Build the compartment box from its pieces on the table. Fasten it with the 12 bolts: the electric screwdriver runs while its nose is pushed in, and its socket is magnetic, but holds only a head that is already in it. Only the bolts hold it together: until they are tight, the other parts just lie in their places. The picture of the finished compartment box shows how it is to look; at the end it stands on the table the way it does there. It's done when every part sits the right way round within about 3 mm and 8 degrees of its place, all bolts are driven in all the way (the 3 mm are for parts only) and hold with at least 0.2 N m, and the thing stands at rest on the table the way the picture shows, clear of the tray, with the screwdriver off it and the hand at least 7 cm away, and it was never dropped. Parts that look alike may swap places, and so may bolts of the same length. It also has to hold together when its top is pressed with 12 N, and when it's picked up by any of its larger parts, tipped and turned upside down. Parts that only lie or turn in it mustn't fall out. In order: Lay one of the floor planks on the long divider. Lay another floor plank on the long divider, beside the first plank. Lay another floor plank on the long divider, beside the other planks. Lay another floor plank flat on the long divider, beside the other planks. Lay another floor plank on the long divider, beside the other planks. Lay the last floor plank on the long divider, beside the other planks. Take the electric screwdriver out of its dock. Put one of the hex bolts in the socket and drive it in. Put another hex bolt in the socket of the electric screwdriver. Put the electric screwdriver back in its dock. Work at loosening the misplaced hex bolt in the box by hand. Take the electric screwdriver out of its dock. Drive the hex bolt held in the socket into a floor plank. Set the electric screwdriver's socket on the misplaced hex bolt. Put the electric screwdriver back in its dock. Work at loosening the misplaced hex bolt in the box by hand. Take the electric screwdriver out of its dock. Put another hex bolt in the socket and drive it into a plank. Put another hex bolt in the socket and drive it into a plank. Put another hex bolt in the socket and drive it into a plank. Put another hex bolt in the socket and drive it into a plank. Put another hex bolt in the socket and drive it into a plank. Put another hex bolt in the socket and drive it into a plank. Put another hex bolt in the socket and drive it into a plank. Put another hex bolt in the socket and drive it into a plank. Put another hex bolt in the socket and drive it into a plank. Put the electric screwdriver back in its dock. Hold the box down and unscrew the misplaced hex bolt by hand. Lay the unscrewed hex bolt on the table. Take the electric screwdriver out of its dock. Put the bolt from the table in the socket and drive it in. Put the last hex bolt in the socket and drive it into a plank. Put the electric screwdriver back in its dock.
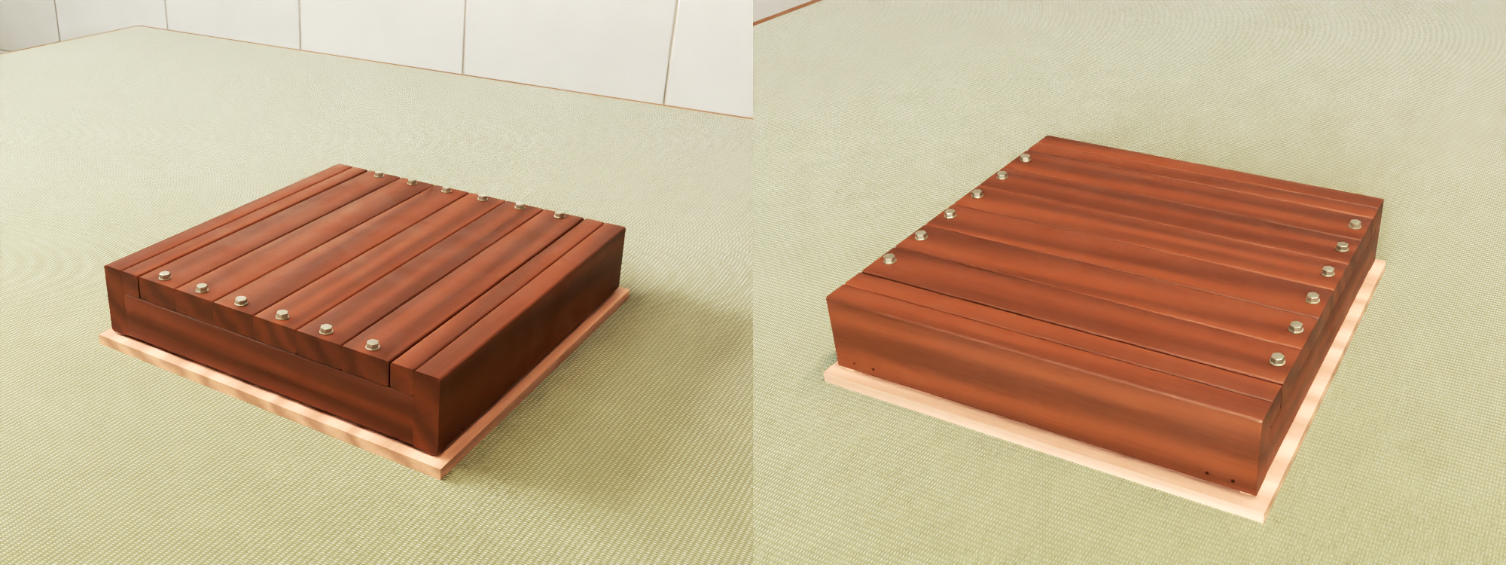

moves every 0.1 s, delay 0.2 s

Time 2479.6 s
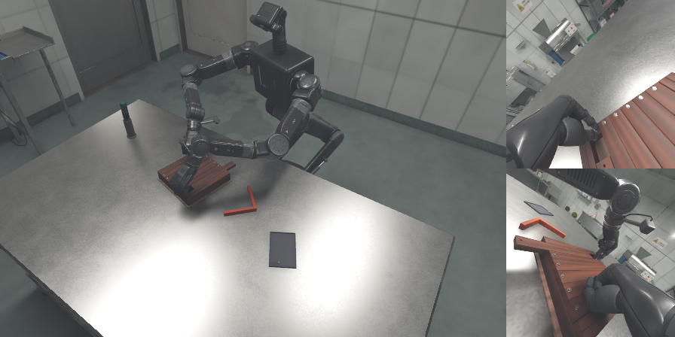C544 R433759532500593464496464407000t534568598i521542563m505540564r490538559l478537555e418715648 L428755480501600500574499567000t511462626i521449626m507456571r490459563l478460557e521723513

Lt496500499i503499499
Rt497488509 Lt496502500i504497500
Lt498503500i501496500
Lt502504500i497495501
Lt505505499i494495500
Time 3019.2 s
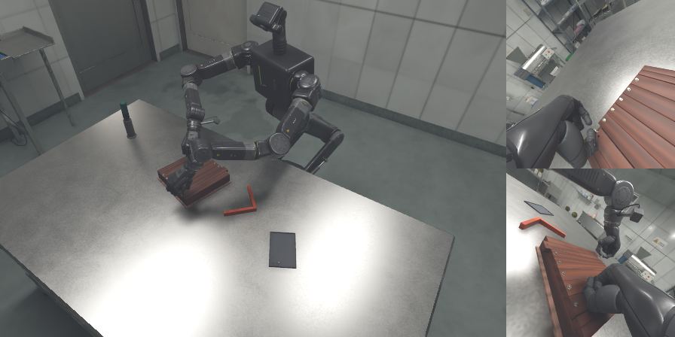C544 R434760532500593464496464407000t534568598i521543563m505540564r490538559l478537555e418716648 L426754479500600500591500542000t517464606i518441608m506457574r490460566l478460559e522721512

L500502501500491500500
L500502501
L500502501
L500502501
hold
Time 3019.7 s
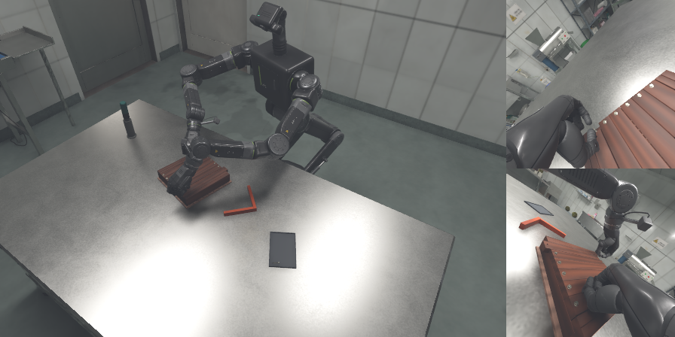C544 R434760532500593464496464407000t534568598i521543563m505540564r490538559l478537555e418716648 L427755479500600500580500560001t518465606i518441608m506457574r490460566l478461559e521722513

L500500500
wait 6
Lt500496500i501505500
hold
Li501505500
Lt500502499i500501499
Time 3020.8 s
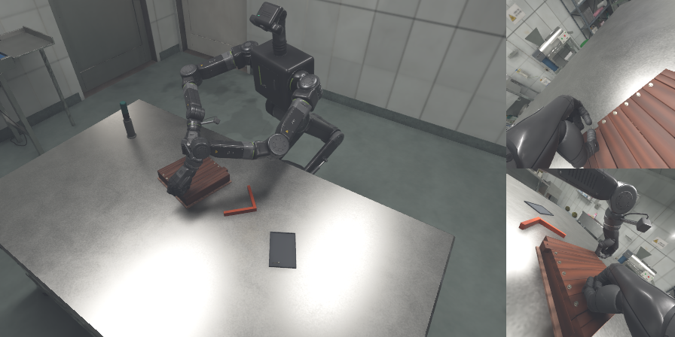C544 R434760532500593464496464407000t534568598i521543563m505540564r490538559l478537555e418716648 L427756479500600500580500560000t518464606i519442608m506457574r490460566l478461559e521723513

Lt500499498i500502498m500500499r500500499l501500499
Lt501495497i501505497m500500497r500500497l501500497
Lt501493497i501506497
Lm500500497r500500497l501500497
Lm500500497r500500497
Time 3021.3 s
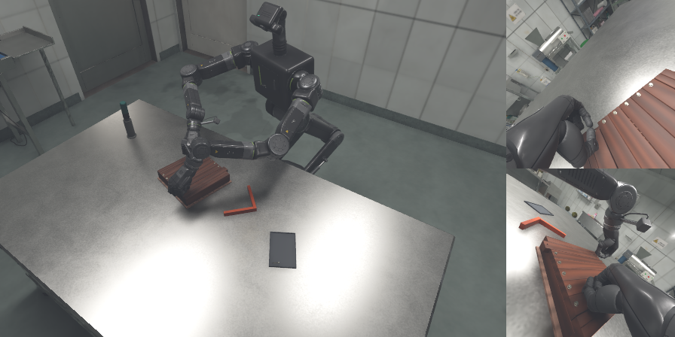C544 R434760532500593464496464407000t534568598i521543563m505540564r490538559l478537555e418716648 L427756479500600500580500560000t518463606i519447607m506456573r490460564l479461558e521723513

Li501506497m500500497r500500497l500500498
Lm500500497r500500497l500500498
Lm500500497r500500497l500500498
Lm500500497l500499498
Lm500500497r500499498l500499498
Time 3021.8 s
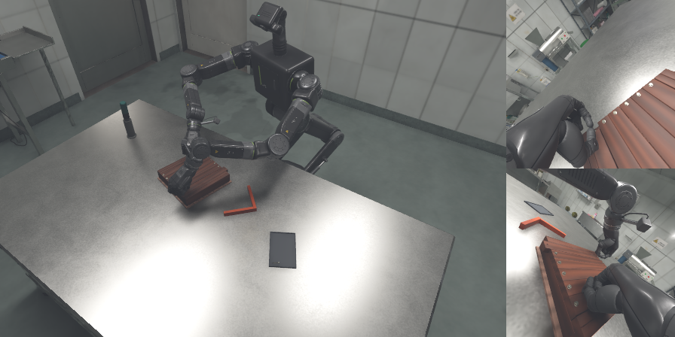C544 R434760532500593464496464407000t534568598i521543563m505540564r490538559l478537555e418716648 L427756479500600500580500560000t518463606i520447608m506456568r490460560l479461554e521723513

hold
Lm500499498r499499499l500499499
Lr499499499
Lm500499499r499498499l500499499
L500500500500495499500
L500500501500487499500
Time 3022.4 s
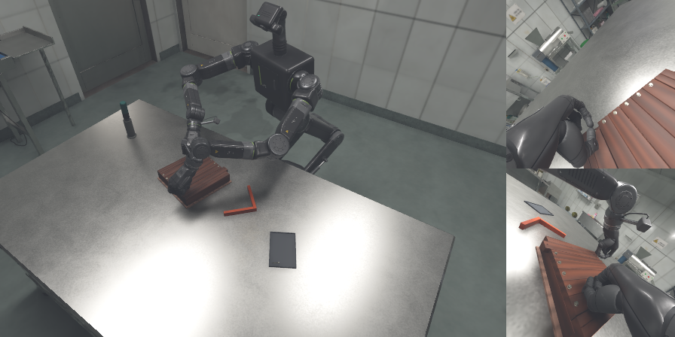C544 R434760532500593464496464407000t534568598i521543563m505540564r490538559l478537555e418716648 L427756479500600500580500560000t518463606i520447608m506455563r490459557l478459551e521723513

L500500501500482500500t501492496i500507496r500499500
L500500501500481500500
L500500500500480500500
L500500500500480500500
L500500500500480500500
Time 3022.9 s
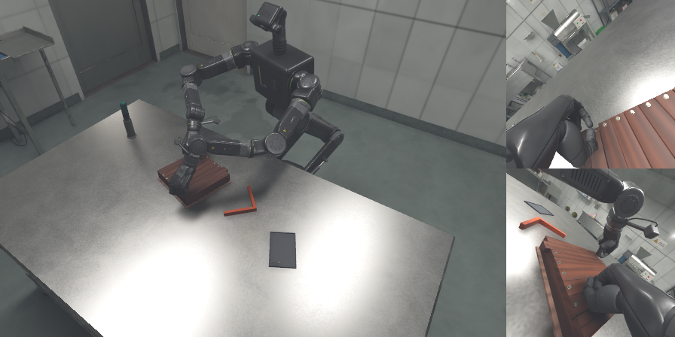C544 R434760532500593464496464407000t534568598i521543563m505540564r490538559l478537555e418716648 L427756479501600500563500578000t517463606i519447608m506455563r490457556l478458551e518723515

L500500501500481500500
L500500501500481500500
L500500500500480499500
L500500500500480499500e483490510
L500500501500480500500
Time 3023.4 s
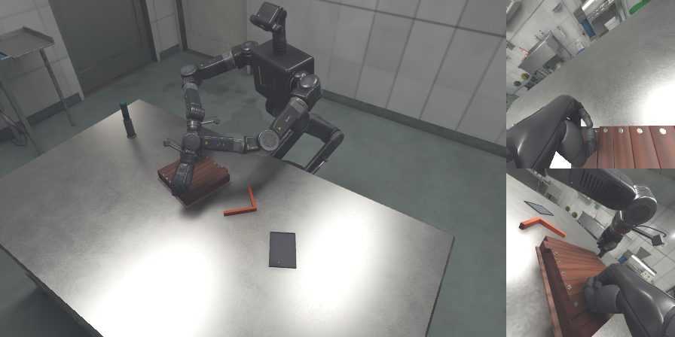C544 R434760532500593464496464407000t534568598i521543563m505540564r490538559l478537555e418716648 L427756479500600500532500595000t517463606i519447608m506455563r490457556l478458551e512722519

L500500501500480500500
L499500501500481500500
L499500501500481499500
L499500501500481500500
L499500501500485500500
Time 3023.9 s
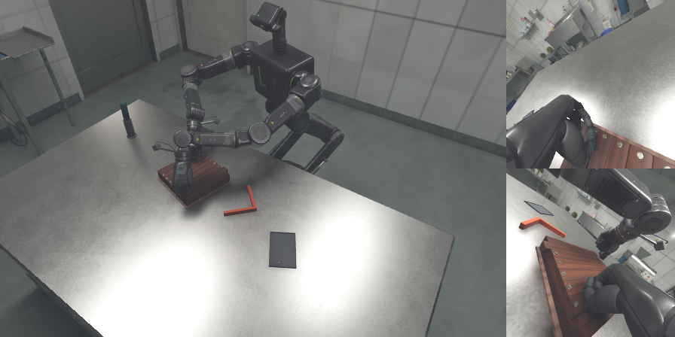C544 R434760532500593464496464407000t534568598i521543563m505540564r490538559l478537555e418716648 L428756479500600500501500600000t517463606i519447608m506455563r490457556l478458551e503717525

hold
hold
L500500500500500500500t502493497
hold
hold
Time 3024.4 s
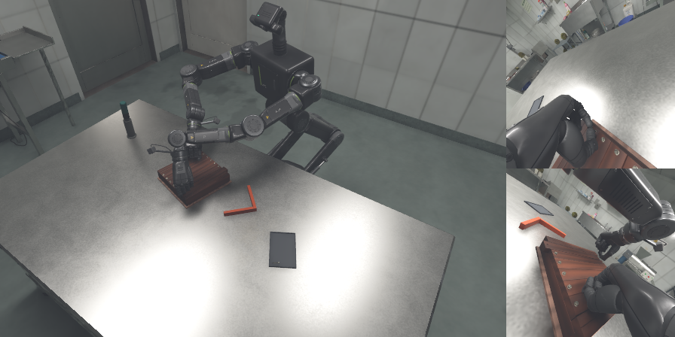C544 R434760532500593464496464407000t534568598i521543563m505540564r490538559l478537555e418716647 L428756480500600500480500598000t517463606i519447608m506455563r490457556l478458551e497712531

Rt499489509 Lt501494497
L499498500500502500500t501497499i501503498
L499496500500504500500t500501500i500499500
L500494500500509500500
L501495500500516500500t500504500i499494500m500501502r500501502l500501501
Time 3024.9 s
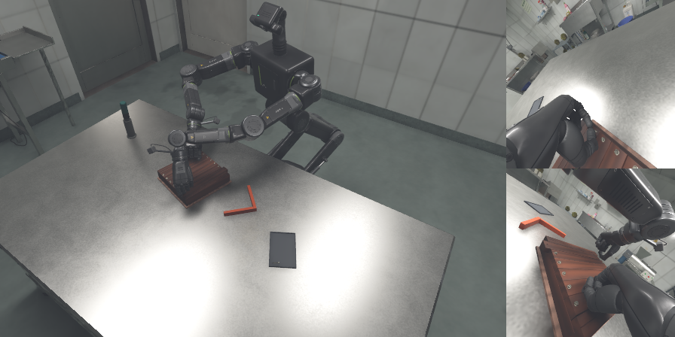C544 R433760532500593464496464407000t534568598i521543563m505540564r490538559l478537555e418716648 L428756480500600500481500598000t517463607i519447608m506455563r490457556l478458551e497712530

Rt498489509 L501496500501523500500t500508501i499491500m500501506l500501504
L500497500501530500500t500505501r500502506l501502504
L500498500500533500500t500502500m500500506r500501504l501501505e529512477
L500499499500534500500m500500506l500500502
L500500499500535500500r500500502l500500502
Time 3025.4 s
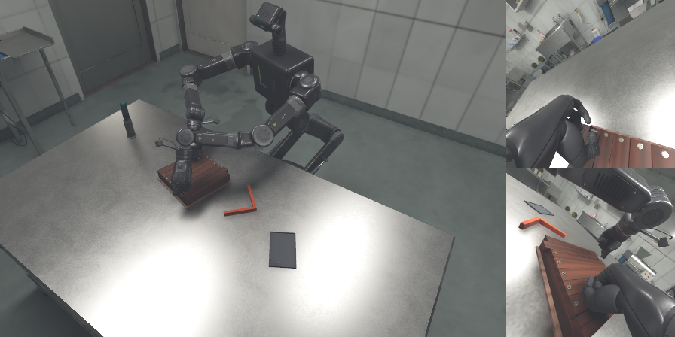C544 R433760532500593464496464407000t534568598i521543563m505540564r490538559l478537555e418716648 L427753480500600500520500598007t517469607i518438608m506456568r490459561l478460555e506718523

L500499499501535500500r500500502l500500502
L500499500501535500500m500500501r500500502
L499499500500535501500r500500502l500500502
L499499499500535501500r500500502
L500499499500535500500
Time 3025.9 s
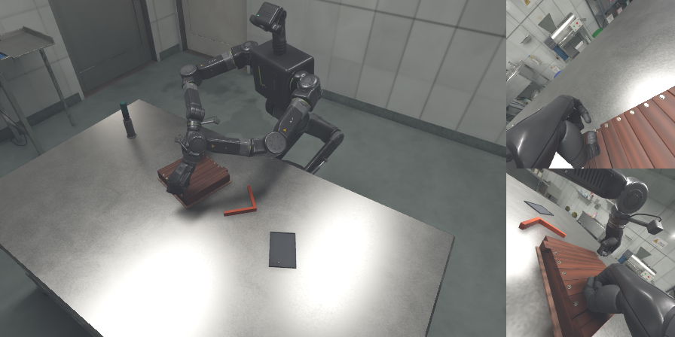C544 R433760532500593464496464407000t534568598i521543563m505540564r490538559l478537555e418716648 L427753479501600500573499568007t517468607i518437608m506456574r490459564l478460558e518721514

L500499500501535500500l501500501
L500499500500535500500
Rt498489509 L499499500500533501500
L500499500500531500500
L500499500500524500500
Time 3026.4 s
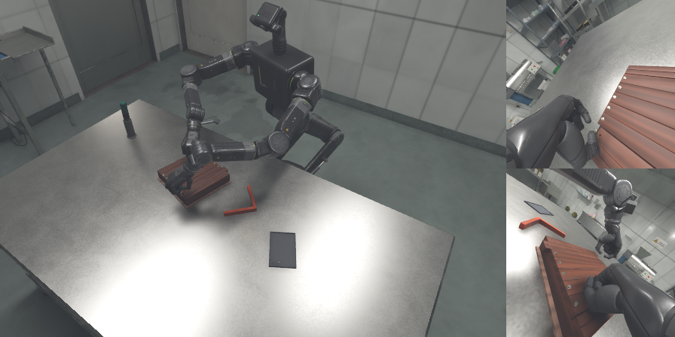C544 R433760532500593464496464407000t534568598i521543563m505540564r490538559l478537555e418716648 L426753479501600499599499513007t517468607i518437608m506457574r490459566l479461560e520719512

L500499500500517500500
L500500500500510500500
hold
L501500500500501500500
hold
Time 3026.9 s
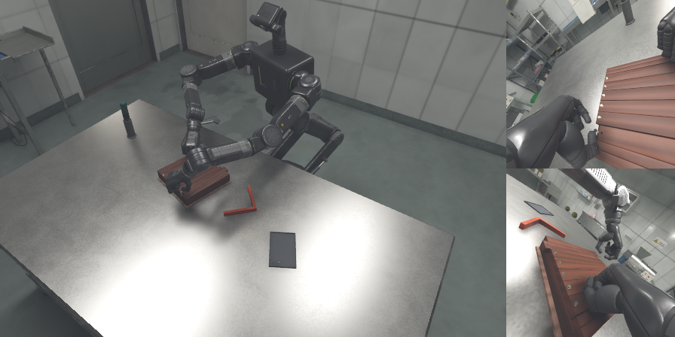C544 R433760532500593464496464407000t534568598i521543563m505540564r490538559l478537555e418716648 L425753479500600500598499480007t517468607i518437608m506457574r490459566l479461560e513712515

hold
hold
hold
hold
hold
hold
hold
hold
Rt497489509
hold
hold
hold
hold
hold
Rt498489509
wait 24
Rt498489510
hold
hold
Rt498489509
hold
hold
hold
hold
hold
hold
hold
hold
hold
hold
hold
hold
hold
hold
hold
hold
hold
hold
hold
hold
hold
hold
hold
Rt498488509
Lt500499500i500502500
L500500500500496500500i500501499
L500500500500491500500t500497498i500503498m500500499r500500499l500500499
L500501500500487500500t501494497i501505497m500500497r500500497l500500497
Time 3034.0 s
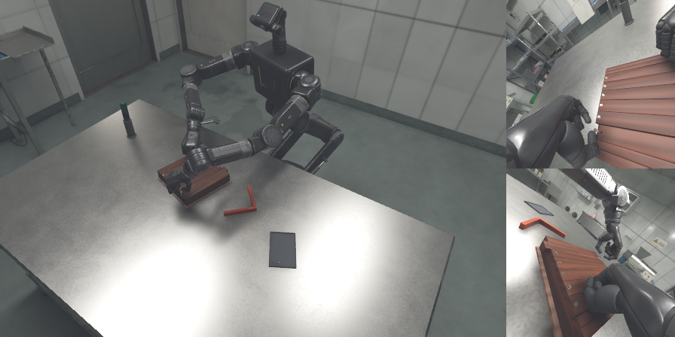C544 R434760532500593464496464407000t534568598i521543563m505540564r490538559l478537555e418716648 L426753479500600500598500480006t517468606i518438608m506457574r490459566l479461560e513712515

L500501500500484500500t501493497i501506497m500500497
L500501500500482500500i501505499m500500497r500500497l501500497
L500501500500482500500m500500497r500500497l501500498e512508495
L500501500500482500500t500498500i500502500m500500497l500500498
L500501500500482500500t499504503i499496503m500499504r500500505l500500504
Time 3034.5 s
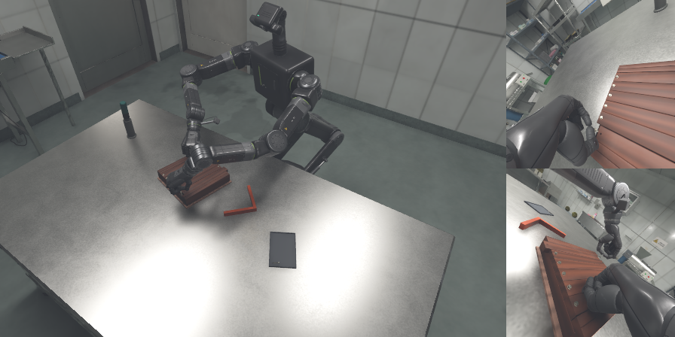C544 R434760532500593464496464407000t534568598i521543563m505540564r490538559l478537555e418716648 L426753479501600500600499503000t518461603i519444605m507457570r490459563l479461557e518717513

L500501500500482500500t499505503m500498504
L500501500500482500500m500499504r500500504
L501501500499482500500l500500501
Rt499488509 L500501501499483500500
L500501500500485500500m500501501
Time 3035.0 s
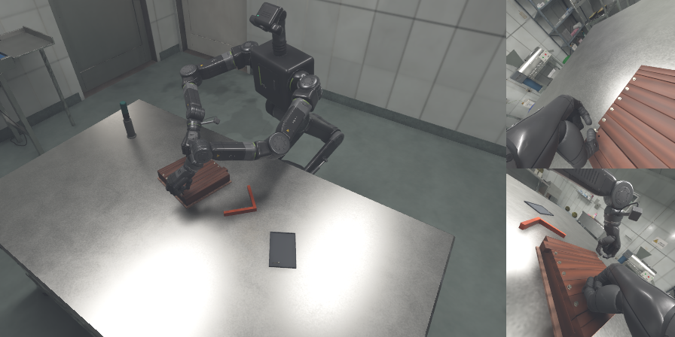C544 R434760532500593464496464407000t534568598i521543563m505540564r490538559l478537555e418716648 L426754479500600500593500538001t517464606i518441608m507455573r490460566l479461560e521720512

L500502501500488500500
L500502500500493500500
L500503501
Rt498488510
L500502501
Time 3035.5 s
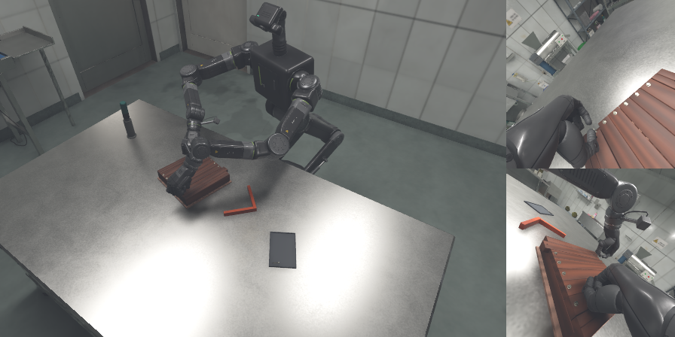C544 R433760532500593464496464407000t534568598i521543563m505540564r490538559l478537555e418716648 L426755479500600500583500556001t517465606i518441608m507456574r490460566l479461560e521722513

hold
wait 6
Li500501500
Lt500496500i500505500
hold
Lt500501500i501505500
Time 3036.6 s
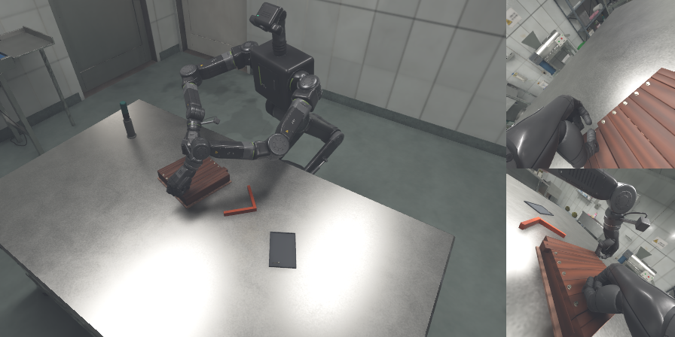C544 R433760532500593464496464407000t534568598i521543563m505540564r490538559l478537555e418716648 L426756479500600500583500556001t517465606i518441608m507456574r490460566l479461560e521722513

Lt500501499i500501499
Lt501498498i501502498m500500499r500500499l500500499
Lt501493497i501505497m500500497r500500497l500500497
Lt501492497i501506497
Lm500500497r500500497l501500497
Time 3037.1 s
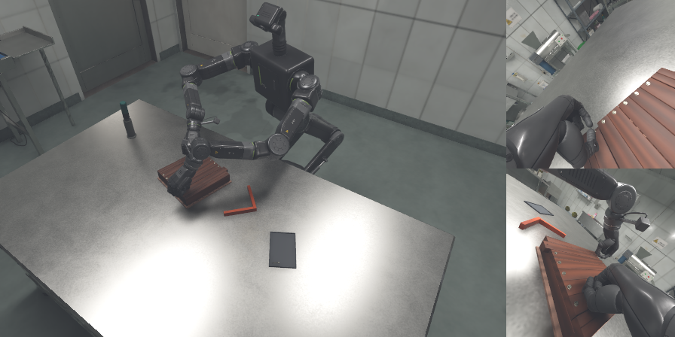C544 R433760532500593464496464407000t534568598i521543563m505540564r490538559l478537555e418716648 L426756479500600500583500556000t517464606i519447607m507456574r490460566l479461560e521722513

Li501506497m500500497r500500497
Lm500500497l501499498
Lm500500497r500500497l500500498
Lm500500497l500500498
Lm500500497r500499497l500500498
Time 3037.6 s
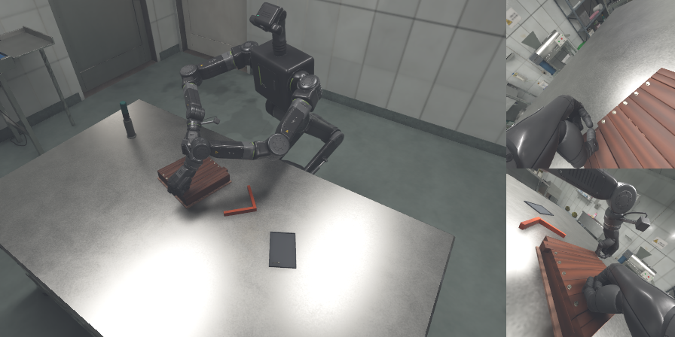C544 R433760532500593464496464407000t534568598i521543563m505540564r490538559l478537555e418716648 L426756479500600500583500556000t517463606i519447608m507456568r490460561l479460555e521722513

Lm500500497l500499498
Lr500499498
L500500500500498500500m500499498l500499499
L500500500500491500500r499499499l500499499
L500500500500485500500i501506496
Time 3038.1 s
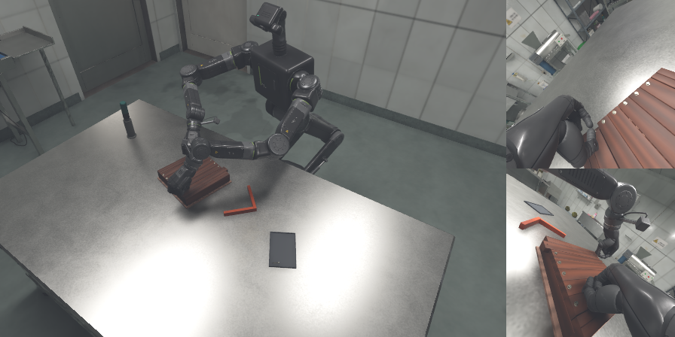C544 R433760532500593464496464407000t534568598i521543563m505540564r490538559l478537555e418716648 L426756479500600500583500556000t517464606i519447608m507456564r490459558l479459552e521722513

L500500500500481500500r500499499
L501499500500480500500r500499499
L500499500500480499500
L500500500500481499500
L500500500500480500500
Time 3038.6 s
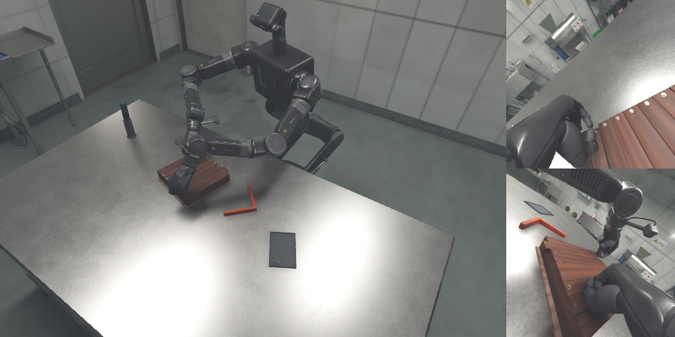C544 R433760532500593464496464407000t534568598i521543563m505540564r490538559l478537555e418716648 L427756479500600500566500575000t517463606i519447608m507455563r490458556l478458551e518723515

L500499500500480500500e488494507
L500499500500480500500
L500499500500480499500
L500499501500481499500
L500499501499481500500
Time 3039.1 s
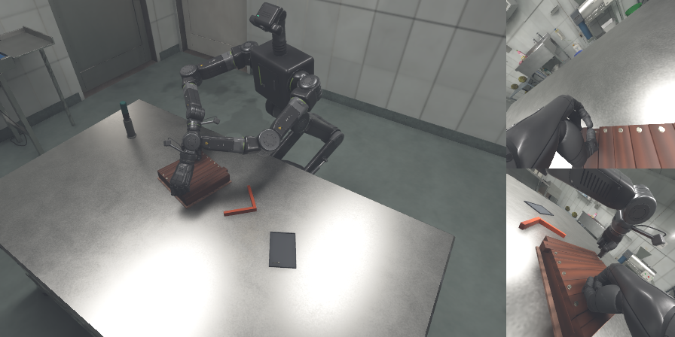C544 R433760532500593464496464407000t534568598i521543563m505540564r490538559l478537555e418716648 L427756479500600500536500593000t517463606i519447608m507455563r490457556l478458551e512721518

L500500501499480500500
L499500501500480500500
Rt498489509 L500500501500481500500
L500500501500481500500
L500500501500481500500
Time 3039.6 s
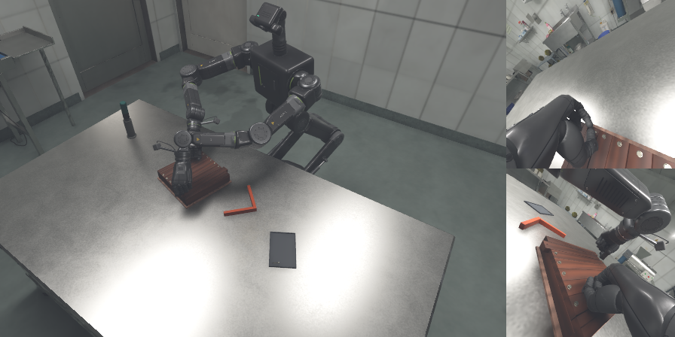C544 R433760532500593464496464407000t534568598i521543563m505540564r490538559l478537555e418716648 L427756479500600500500500600000t517463607i519447608m507455563r490457556l478458551e503716525

L500500501500482499500
L500499501500489499500
L500499501500496500500
hold
hold
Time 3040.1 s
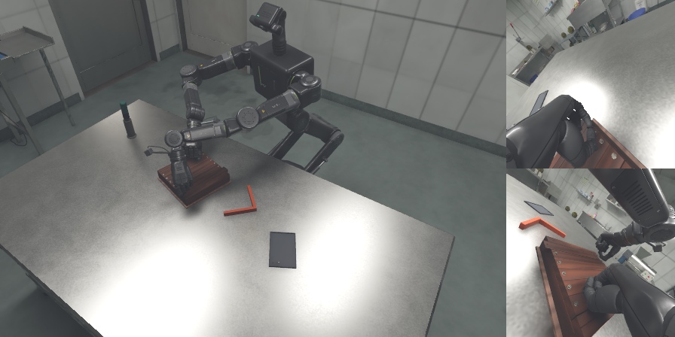C544 R433760532500593464496464407000t534568598i521543563m505540564r490538559l478537555e418716648 L427756480501600500471500596000t517463606i519447608m507455563r490457556l478458551e491705537

hold
hold
L500499501
hold
L501498501e501497498
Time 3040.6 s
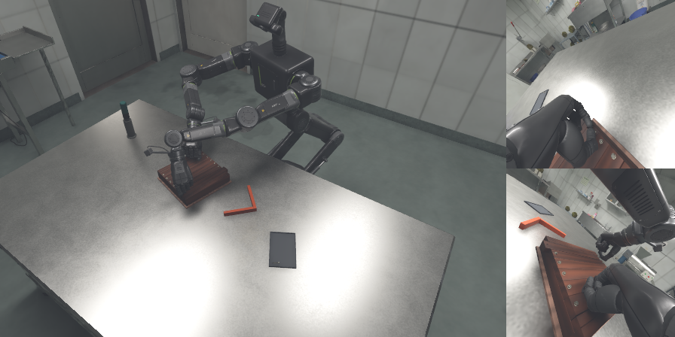C544 R433760532500593464496464407000t534568598i521543563m505540564r490538559l478537555e418716648 L427756480500600500470500595000t517463606i519447608m507455563r490457556l478458551e491705536

L501497501
L501497501
L501499500t501495498i501505498
Rt497489510
L500499500
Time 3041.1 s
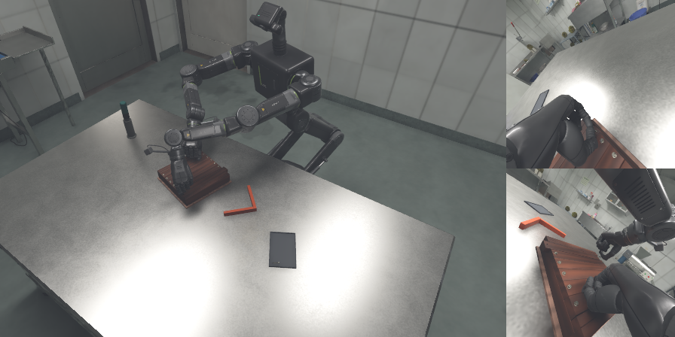C544 R433760532500593464496464407000t534568598i521543563m505540564r490538559l478537555e418716648 L427755480500600500470500596000t518460605i519449606m507455563r490457556l478458551e492705536

Lt501494497
Li501505497
hold
hold
Rt498488509
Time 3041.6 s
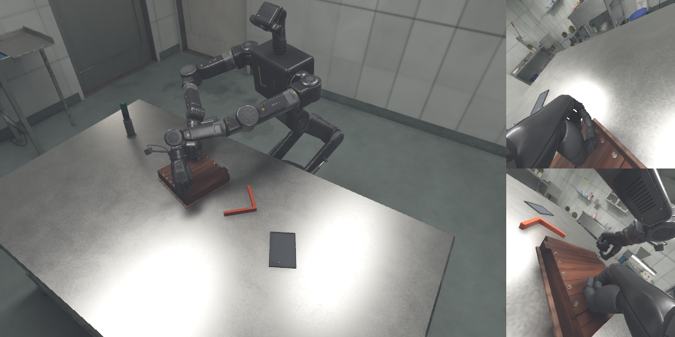C544 R434760532500593464496464407000t534568598i521543563m505540564r490538559l478537555e418716648 L427755480500600500470500596000t518460605i520450607m507455563r490457556l478458551e492704536

L500499500500504500500t500497498i499503498m500500502r500500501l500500501
L501497500500509500500t500503500i499496500m499501507r500503503l500501503
L502497499500517500500t500508502i499489501m499501507r500503507l501502507
L501497499500524500500t500508501i498489501r500501508l500501504
L501498499500530500500m500500502
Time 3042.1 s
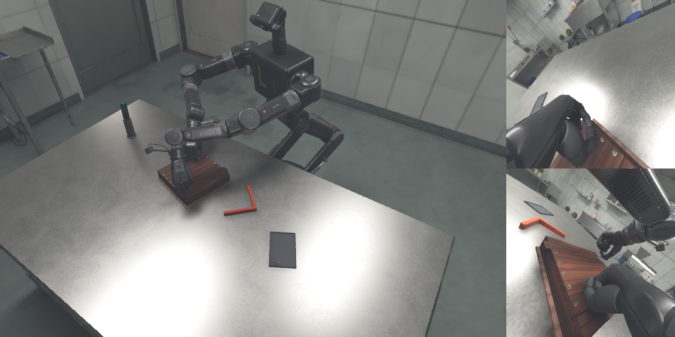C544 R433760532500593464496464407000t534568598i521543563m505540564r490538559l478537555e418716647 L427754480500600500476500597000t518461605i519449606m507456565r490458557l478459552e495708532

L500498499500533500500m500500502l500500502
L500499499501534500500m500500502r500500501l500500502
L500500500501535500500m500500502
L500500500501535501500m500500502l501500501e527505481
L499499500500535501500m500500502
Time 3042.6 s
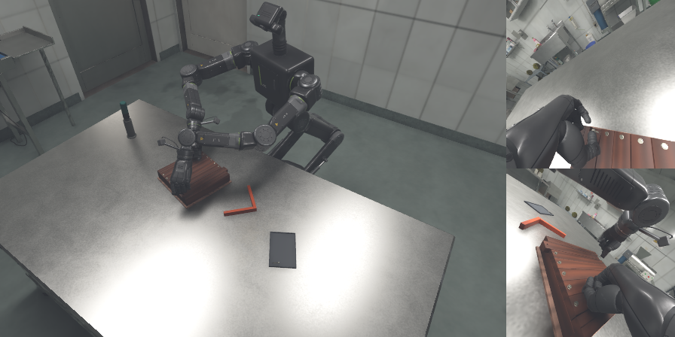C544 R433760532500593464496464407000t534568598i521543563m505540564r490538559l478537555e418716648 L427753479501600500528500596007t517469606i518438608m506456571r490459565l478460558e510717519

L500499499500534501500m500500502
L500500500500534500500l500501501
L500499499501535500500
L500499499501535500500
L500498499500535501500
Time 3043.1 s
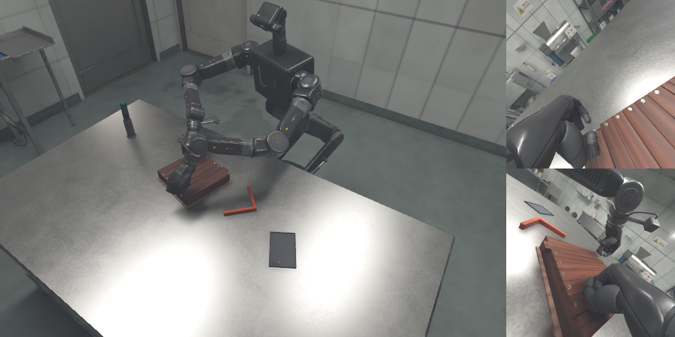C544 R433760532500593464496464407000t534568598i521543563m505540564r490538559l478537555e418716648 L427753479500600499575500567007t517469606i518437608m506457574r490460566l479460559e521719512

L499499500500535501500
L499499500500532500500
L499499500500529500500
L500499499500523500500
L500499500500517500500
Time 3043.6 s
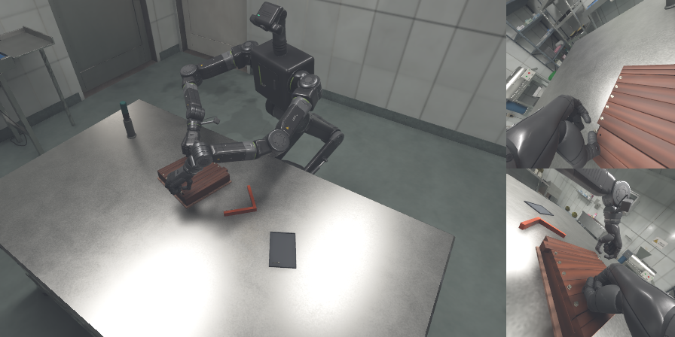C544 R434760532500593464496464407000t534568598i521543563m505540564r490538559l478537555e418716648 L426753479500600500599500510007t517469606i518437608m506457574r490460566l479461560e519716511

L500499500500509500500
hold
L500500500
hold
hold
